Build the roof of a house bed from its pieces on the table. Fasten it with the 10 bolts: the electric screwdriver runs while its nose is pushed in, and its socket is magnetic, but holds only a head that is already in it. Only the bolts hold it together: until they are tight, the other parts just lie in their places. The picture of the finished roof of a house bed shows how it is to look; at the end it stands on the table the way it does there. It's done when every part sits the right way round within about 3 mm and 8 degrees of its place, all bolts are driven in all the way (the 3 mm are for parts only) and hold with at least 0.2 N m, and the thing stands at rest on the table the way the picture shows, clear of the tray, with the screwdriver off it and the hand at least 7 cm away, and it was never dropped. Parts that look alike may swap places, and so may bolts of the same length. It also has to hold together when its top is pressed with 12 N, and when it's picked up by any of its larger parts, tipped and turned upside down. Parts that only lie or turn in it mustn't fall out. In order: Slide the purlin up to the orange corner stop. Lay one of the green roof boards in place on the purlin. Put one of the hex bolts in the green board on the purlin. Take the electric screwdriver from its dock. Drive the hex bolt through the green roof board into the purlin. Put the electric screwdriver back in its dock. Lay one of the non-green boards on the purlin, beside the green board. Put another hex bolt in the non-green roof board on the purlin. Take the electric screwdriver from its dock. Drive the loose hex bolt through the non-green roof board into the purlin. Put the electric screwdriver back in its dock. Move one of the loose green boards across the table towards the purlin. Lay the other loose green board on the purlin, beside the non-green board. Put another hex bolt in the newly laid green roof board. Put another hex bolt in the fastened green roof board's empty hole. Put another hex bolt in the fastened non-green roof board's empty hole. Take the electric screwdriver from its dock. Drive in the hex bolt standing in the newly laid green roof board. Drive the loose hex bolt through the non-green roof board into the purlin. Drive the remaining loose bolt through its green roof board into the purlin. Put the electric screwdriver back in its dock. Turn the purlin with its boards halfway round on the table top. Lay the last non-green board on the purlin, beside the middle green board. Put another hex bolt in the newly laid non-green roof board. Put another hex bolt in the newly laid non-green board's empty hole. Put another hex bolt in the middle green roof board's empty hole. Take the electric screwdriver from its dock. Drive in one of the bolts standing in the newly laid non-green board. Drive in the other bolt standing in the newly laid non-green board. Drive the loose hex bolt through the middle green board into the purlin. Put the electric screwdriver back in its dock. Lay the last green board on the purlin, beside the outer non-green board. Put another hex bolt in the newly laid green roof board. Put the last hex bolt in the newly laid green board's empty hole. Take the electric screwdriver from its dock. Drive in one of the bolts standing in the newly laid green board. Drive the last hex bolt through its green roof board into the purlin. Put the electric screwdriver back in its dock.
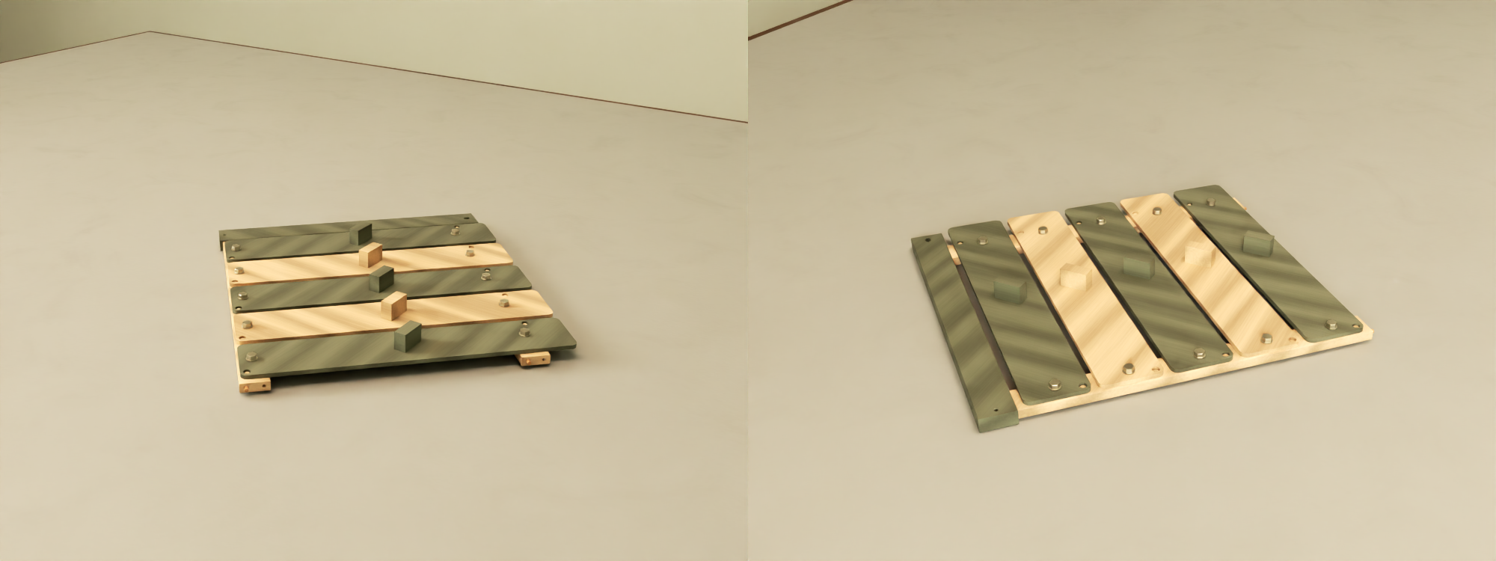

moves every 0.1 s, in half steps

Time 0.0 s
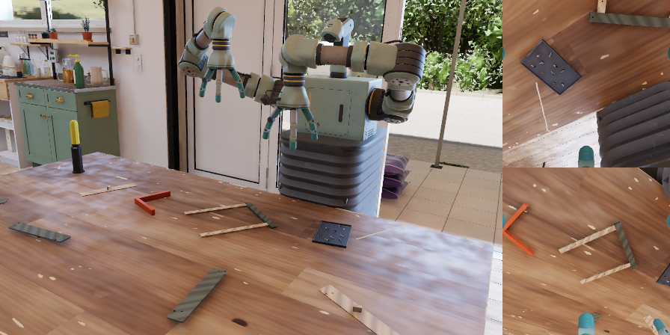C517 R475544601500600500585500448142t500418647i571541647m429541647e445519654 L530565535500600499415501553142t500582647i571459647m429459647e598511518

R504498502 L504498502
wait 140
R503498499t500501500i499500500m501500500 L504498500t500499501i498501501m502501501
R504506496500502500500t500505502i494496503m506496503 L513500497t500495502i493504503m507504503
R505518489500506500500t500511503i486492504m514492504e496512489 L528506494t500490503i487508504m513508504
R509540482500512500500t500518504i476486505m524486505e494520486 L547514490t500483504i478513505m522513505
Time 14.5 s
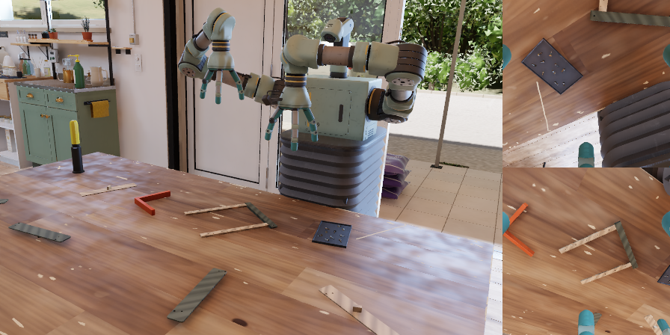C517 R475546600500600500584500446135t500423648i565537649m435537649e444520653 L532566534500600499415501553135t500577649i565463649m435463649e599511517

R514558473500516500500t500515503i479488504m521488504e492526480 L567522487t500485503i480511504m520511504
R515576465500522500500t500516501i478488501m522488501 L588528482t500483501i478512501m522512501
R514586460499524502500i488493499m512493499 L598534478t500490499i487507499m513507499
R514594460499526502500t500511498i488493497m512493497 L605538474t500490498i488507497m512507497
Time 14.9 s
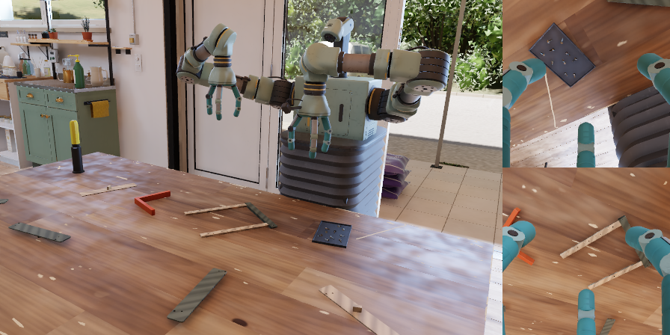C517 R477560594500600500577500436082t500444651i539523652m461523652e442527649 L546571531500600499415500553084t500557651i540477652m460477652e614515512

R515594461500526500500t500508497i494496496m506496496 L607538474t500490497i490506495m510506495
R516594459500526500500t500524492i481489489m519489489 L607538475t500502496i511494495m489494495
R519594458500526500500t500520494i486492492m514492492 L604538476t500499497i510495497m490495497
R516594459497526501500t500523493i482490491m518490491 L604538476
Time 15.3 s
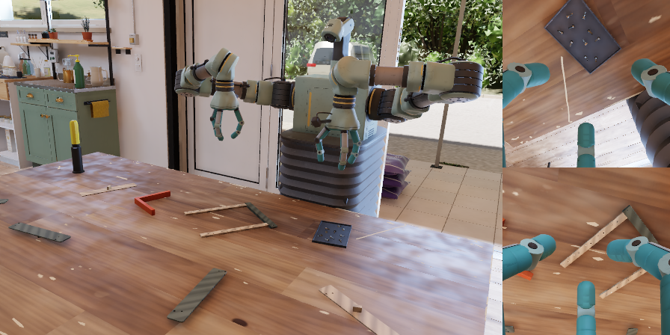C517 R479576587500600501566501425048t500462646i525514645m475514645e441540641 L563578526500600499415500553078t500552647i538478648m462478648e634521510

R514596458497526501500t500508497i496498497m504498497 L604538476t500496499i497502499m503502499
R512594459498526499500t500508495i493496493m507496493 L604538476t500495500
R512592459500526500500t500492498i510506493m490506493 L599538476500500500500t500490500
R512582463500524500500t500495492i510506494m490506494 L591534479t500495500i496502500m504502500
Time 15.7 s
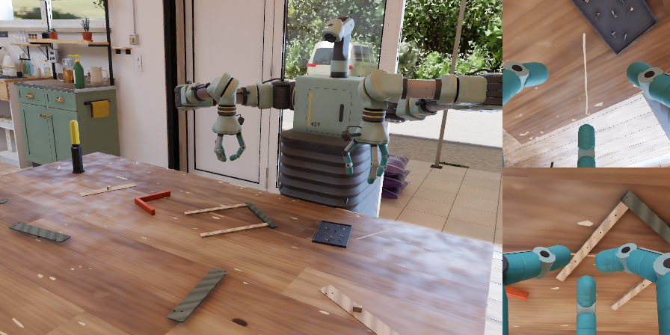C517 R482596578500600501551500414024t500475639i516509636m484509636e442552634 L585587521500600499415500553075t500546646i539478646m461478646e655528514

R511568470499518502500t500497494i509505497m491505497 L576528482t500495500i496502500m504502500
R507546481499512502500 L555518489t500495500i496502500m504502500
R504528488497508501500 L532510494i496502500m504502500
R502512496498504499500 L514504498i495503500m505503500
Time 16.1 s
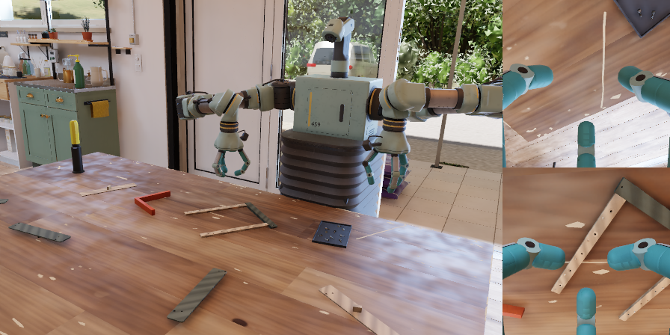C517 R483607573499600501542501409040t500472634i524514633m476514633e444559630 L597591518499600499415500553064t500539646i535480646m465480646e667532518

Rt500500499 Lt500490498i486508497m514508497
Lt500483495i479512493m521512493
Lt500502501i503498501m497498501
Li510494503m490494503
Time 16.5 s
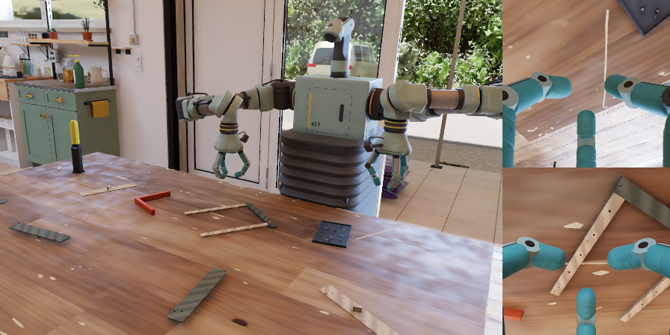C517 R483608573500600500541500409040t500472633i524514633m476514633e444560630 L597592517500600499415500553034t500527644i520488643m480488643e667533518

hold
hold
Lt500501500
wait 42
R498502499
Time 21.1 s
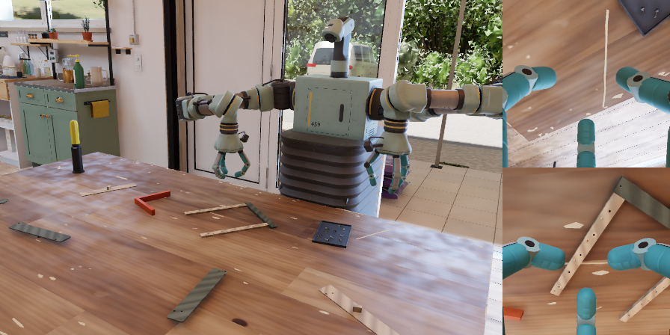C517 R483608573500600500542500409040t500472633i524514633m476514633e444560630 L597592518500600499415500553060t500538647i533481647m467481647e667532518

R496512496
R493532487
R487554478
R481574470
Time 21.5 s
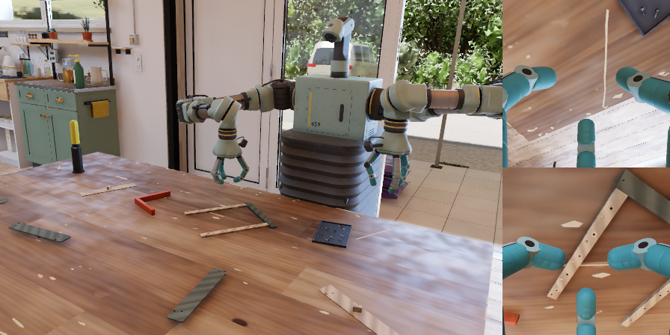C517 R482613570500600500542500409040t500472633i524514633m476514633e444563629 L597592518500600499415500553060t500538647i533481647m467481647e667532518

R480584468
R484582474
R488566483
R493546492
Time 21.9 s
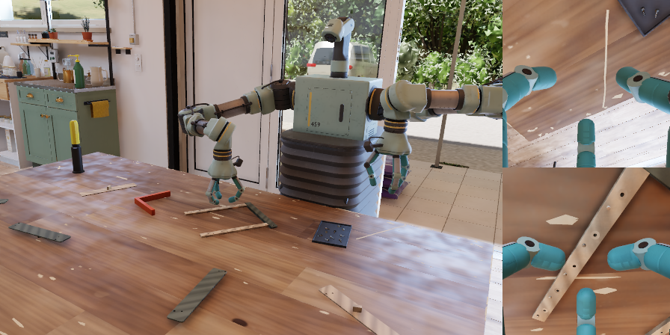C517 R479629565500600501542501409040t500472633i524514633m476514633e447572627 L597592517500600499415500553060t500538647i533481647m467481647e667533518

R496524498
R500510500
hold
hold
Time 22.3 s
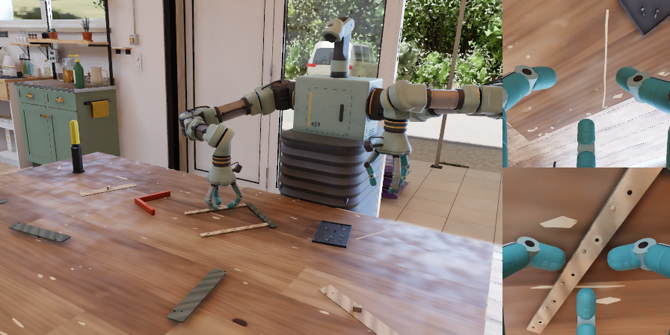C517 R478632564500600500542500409040t500472633i524514633m476514633e447574628 L597592518500600499415500553060t500538647i533481647m467481647e667532518

R501498503500502500500
hold
hold
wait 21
R499500502
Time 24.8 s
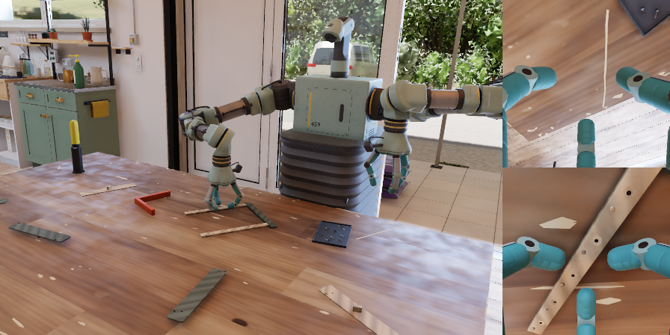C517 R478632564500600500541500409040t500472633i524514633m476514633e447574628 L597592518500600499415500553060t500538647i533481647m467481647e667532518

R499502502
R500504500
R500506500
R500506500
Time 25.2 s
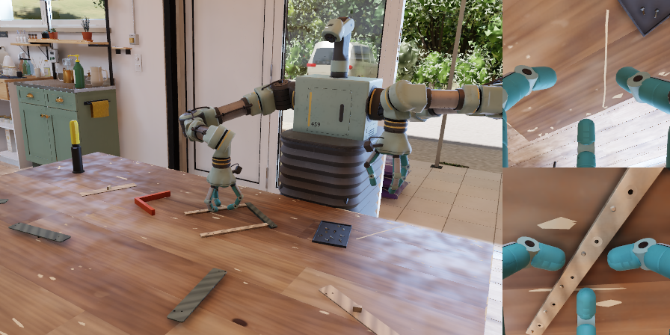C517 R478634564500600500541500409040t500472633i524514633m476514633e448575628 L597592518500600499415500553060t500538647i533481647m467481647e667532518

R499506502
R501504503
R501504503
R502504501
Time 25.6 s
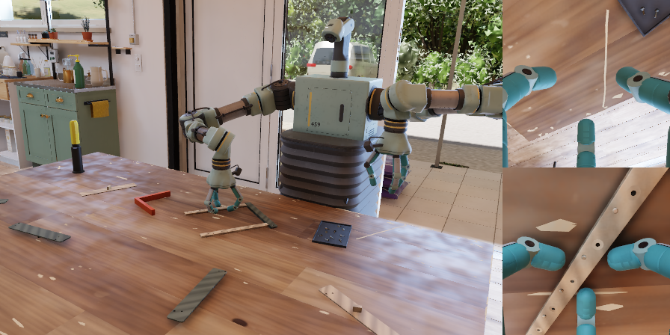C517 R478635564500600500541500409040t500472633i524514633m476514633e448575628 L597592518500600499415500553060t500538647i533481647m467481647e667532518

R502504501
R501504503
R501498503
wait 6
Rt500507500i494497500m506497500
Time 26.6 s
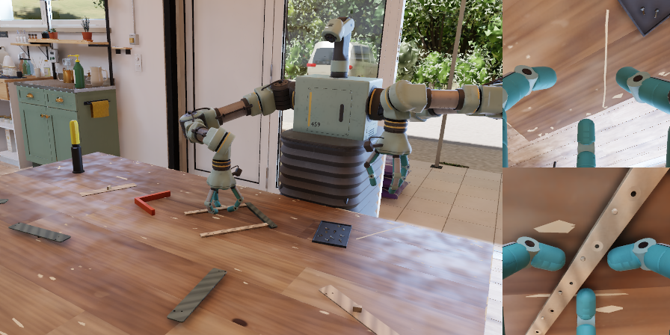C517 R478635564500600500541500409040t500472632i524514632m475514632e448576628 L597592518500600499415500553060t500538647i533481647m467481647e667533518

Rt500512500i490494500m510494500
Rt500511500i490494500m510494500
Rt500499499i499499499m501499499
Rt500499498i498498497m502499497
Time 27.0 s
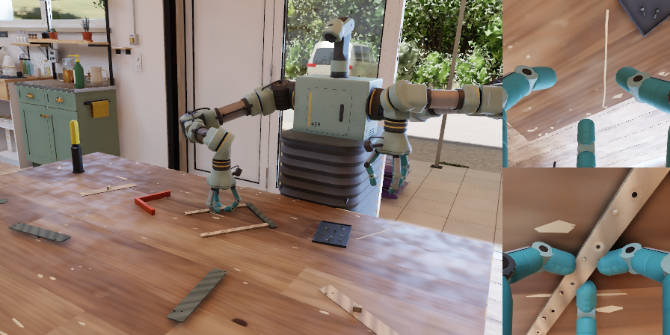C517 R478635564500600500541500409021t500481633i516509633m484509633e448576628 L597592518500600499415500553060t500538647i533481647m467481647e667532518

Rt500505497i493495495m507496495
Rt500507497i491495495m509495495
hold
Rt500506497m505496497
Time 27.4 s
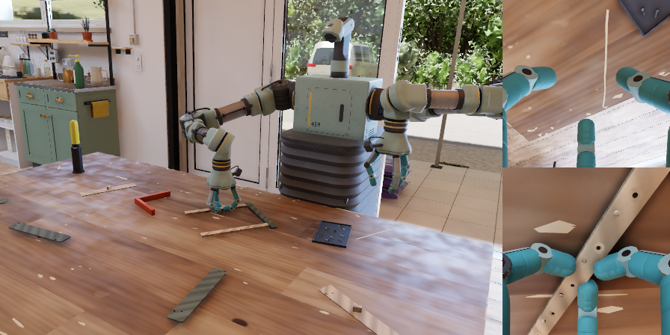C517 R478635564500600500541500409015t500482631i512508630m488509629e448576628 L597592517500600499415500553060t500538647i533481647m467481647e667532518

Ri495496497
Rt500506498
hold
Rm504495497
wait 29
R501496503
hold
R496494507500498500500
R489494512
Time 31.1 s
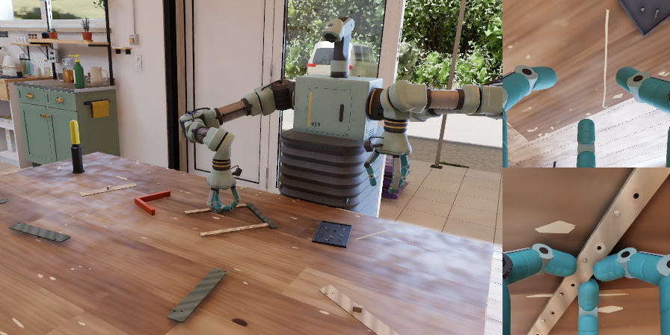C517 R478635564500600501541501409015t500483632i511509630m489509630e448575628 L597592517500600499415500553060t500538647i533481647m467481647e667532518

R483496521500496500500
R476496526500494500500
R469496534500492500500
R464496540498492499500
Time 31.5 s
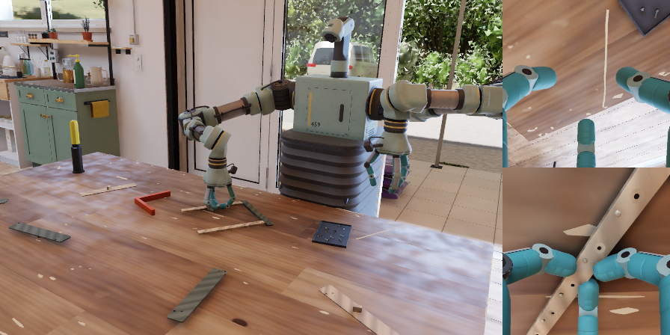C517 R474635569500600501544501410015t500483632i511509630m489509630e446574633 L597592518500600499415500553060t500538647i533481647m467481647e667533518

R461498545498492499500
R458496548500492500500
R456494547500490500500
R457494545500490500500
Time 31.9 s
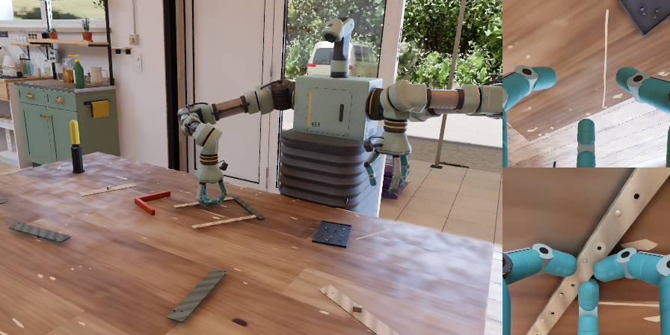C517 R466634577500600500549500413014t500483632i511509630m489509630e443572644 L597592518500600499415500553060t500538647i533481647m467481647e667533518

R460496545500490500500
R461498545500490500500
R461498545500490500500
R463498546500492500500
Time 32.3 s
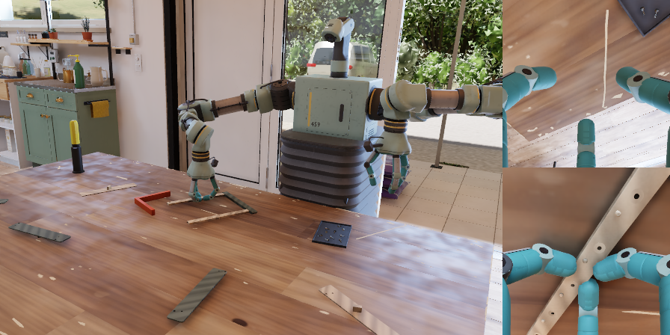C517 R459634584500600500555500416014t500483632i511509630m489509630e442569654 L597592518500600499415500553060t500538647i533481647m467481647e667533518

R464498545500492500500
R465498543500492500500
R469498538500492500500
R472496533499492502500
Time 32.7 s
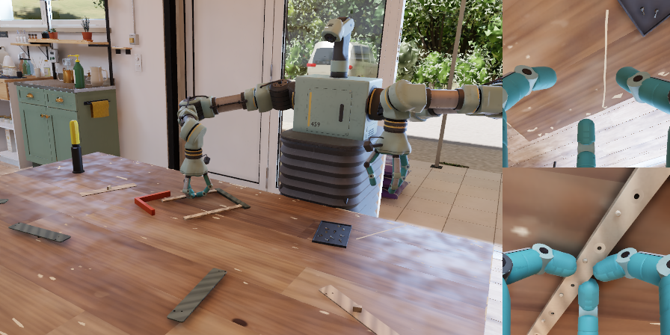C517 R452634593500600500559500420014t500483632i511509630m489509630e442567662 L597592518500600499415500553060t500538647i533481647m467481647e667533518

R481496524
R487496516500496500500
hold
R498498504
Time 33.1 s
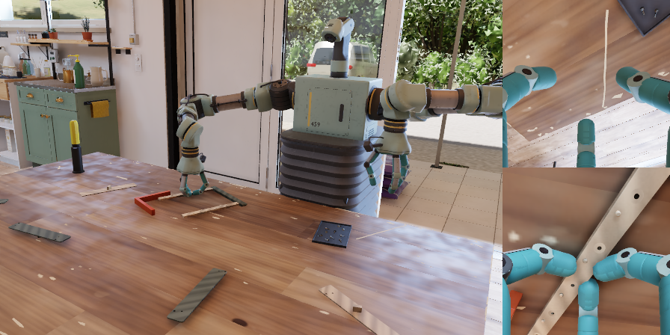C517 R449634597500600500562500421014t500483632i511509630m489509630e442565666 L597592518500600499415500553060t500538647i533481647m467481647e667533518

hold
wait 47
R499498502
R497498505
R495498509
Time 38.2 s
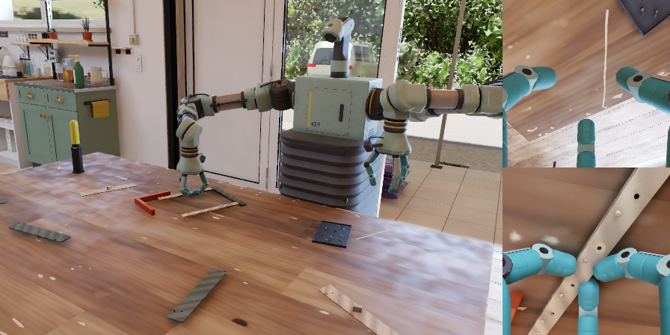C517 R448634597500600500562500421014t500483632i511509630m489509630e442565666 L597592518500600499415500553060t500538647i533481647m467481647e667533518

R492496512
R491496513
R490498515
R489498517
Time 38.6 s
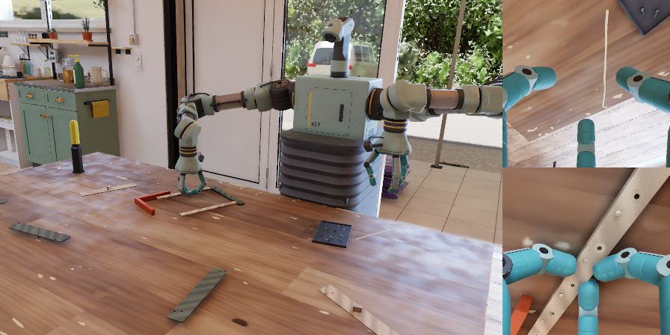C517 R446634599500600500562500421014t500483632i511509630m489509630e442565668 L597592518500600499415500553060t500538647i533481647m467481647e667533518

R490498515
R492496512500498500500
R495496509
R496496507
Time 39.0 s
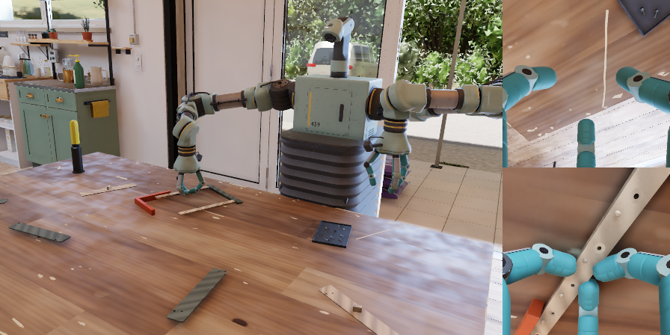C517 R445634601500600501562500422014t500483632i511509630m489509630e442564670 L597592518500600499415500553060t500538647i533481647m467481647e667533518

hold
hold
hold
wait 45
R501500503
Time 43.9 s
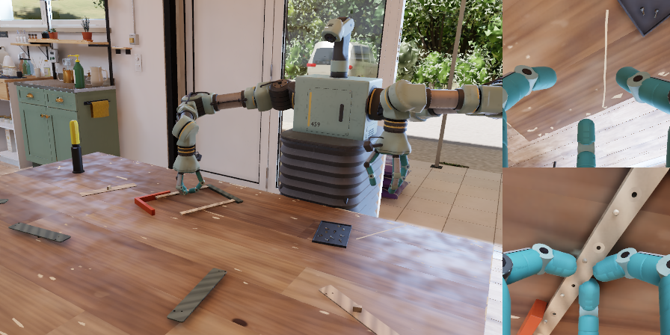C517 R444634602500600501563501422014t500483632i511509630m489509630e443564671 L597592518500600499415500553060t500538647i533481647m467481647e667533518

hold
R501500503
Rt500505497m503495497
Rt500502498i500498498m499497499
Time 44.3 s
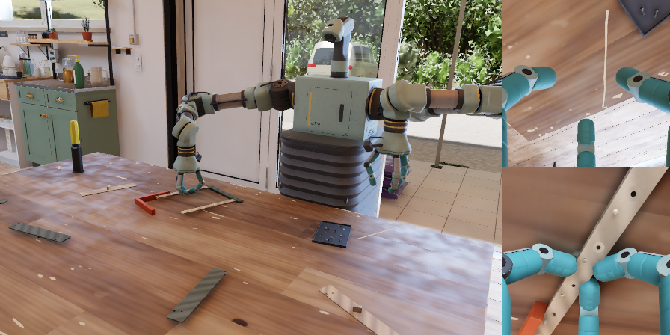C517 R444635602500600501563501422014t500483632i511509630m489509630e443564671 L597592518500600499415500553060t500538647i533481647m467481647e667533518

R500498500t500496500i507501501m493501501
Rt500492501i511504502m489503503
Ri511504503m489503503
Rt500495501m491503502
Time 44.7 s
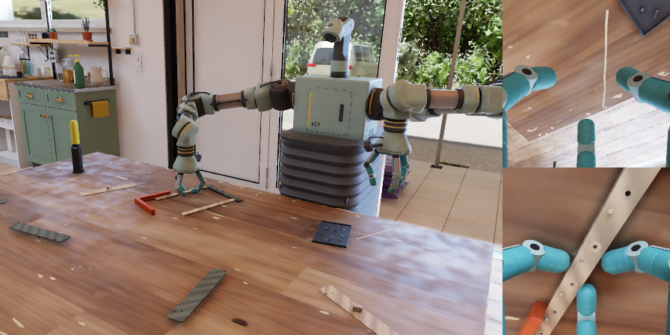C517 R444635602500600501563500422032t500475632i521512632m479512632e443564671 L597592518500600499415500553060t500538647i533481647m467481647e667533518

Rt500498501i503501501m496502501
Rm499501500
Rt500501500m501500500
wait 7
R502492501
R502486501
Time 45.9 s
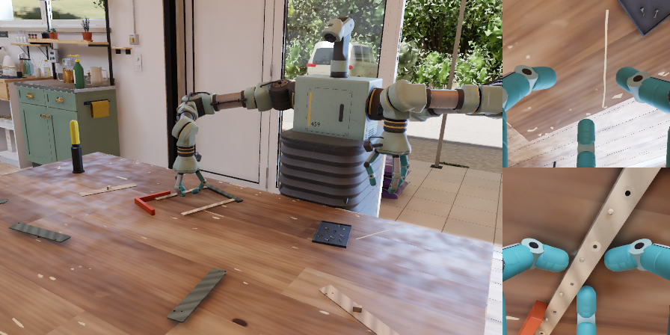C517 R444635602500600501562500422035t500475633i522513633m478513633e443564671 L597592518500600499415500553060t500538647i533481647m467481647e667533518

R502468501
R502450501
R502432501
R501428503
